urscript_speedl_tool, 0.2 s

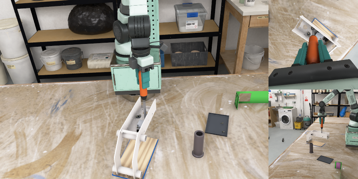R -6 514 852, 0 100 0, 47 0 -88, 30. Camera 1579, -4 54 84, 100 8 0

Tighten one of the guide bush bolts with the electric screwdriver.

speedl(in_tool([0.000, -0.005, 0.006, 0.00, 0.00, 0.00]), a=5)
rq_move(255)
